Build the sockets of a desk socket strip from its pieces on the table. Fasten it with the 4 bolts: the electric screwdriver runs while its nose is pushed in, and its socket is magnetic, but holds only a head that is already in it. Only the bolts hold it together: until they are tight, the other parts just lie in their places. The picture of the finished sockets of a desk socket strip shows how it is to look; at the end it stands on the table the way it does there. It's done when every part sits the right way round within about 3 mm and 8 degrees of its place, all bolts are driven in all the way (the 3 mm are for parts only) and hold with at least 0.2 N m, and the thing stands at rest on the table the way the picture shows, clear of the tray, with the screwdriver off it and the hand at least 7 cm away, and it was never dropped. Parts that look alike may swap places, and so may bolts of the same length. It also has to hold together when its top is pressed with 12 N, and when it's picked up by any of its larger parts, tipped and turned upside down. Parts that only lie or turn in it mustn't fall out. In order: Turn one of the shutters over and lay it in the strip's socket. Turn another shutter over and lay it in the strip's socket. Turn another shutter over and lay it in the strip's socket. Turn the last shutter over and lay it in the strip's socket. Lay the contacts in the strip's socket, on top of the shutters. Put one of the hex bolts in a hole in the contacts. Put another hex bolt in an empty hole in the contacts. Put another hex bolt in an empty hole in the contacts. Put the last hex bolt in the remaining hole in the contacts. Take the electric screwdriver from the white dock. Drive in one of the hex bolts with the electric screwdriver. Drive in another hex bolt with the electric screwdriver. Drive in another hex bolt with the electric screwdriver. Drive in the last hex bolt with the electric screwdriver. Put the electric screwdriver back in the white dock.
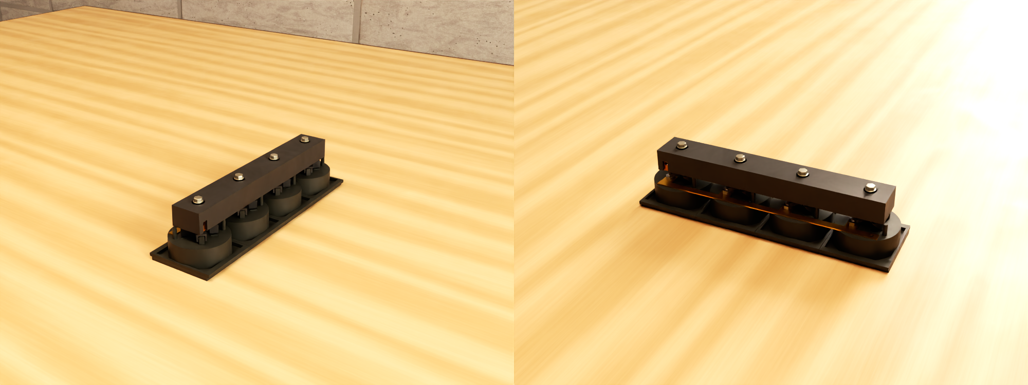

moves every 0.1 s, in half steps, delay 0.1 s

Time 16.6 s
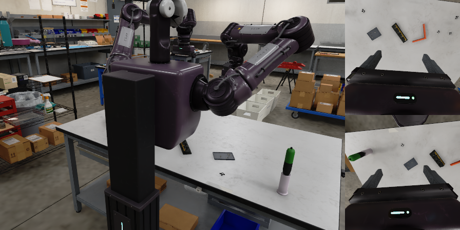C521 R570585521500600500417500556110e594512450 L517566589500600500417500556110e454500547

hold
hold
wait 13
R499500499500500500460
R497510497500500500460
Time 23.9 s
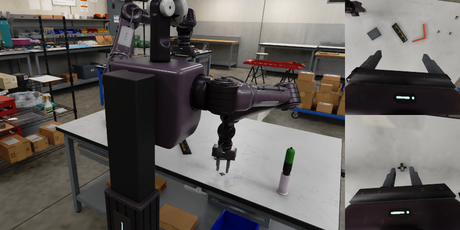C521 R566679517500600500409500541036e605567469 L517566589500600500417500556110e453500547

R497510497
R497508497
R499508499
R499510499
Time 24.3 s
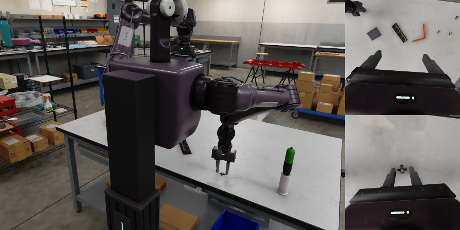C521 R566681516500600500409500541036e605568470 L517566589500600500417500556110e453500547

R499508499
R499504499
R499502499
R499502499
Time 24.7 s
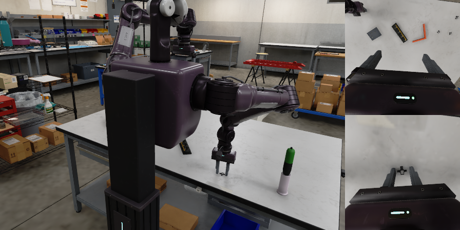C521 R566683516500600500409500541036e605570470 L517566589500600500417500556110e453500547

R500502500
R500502500
R499504499
hold
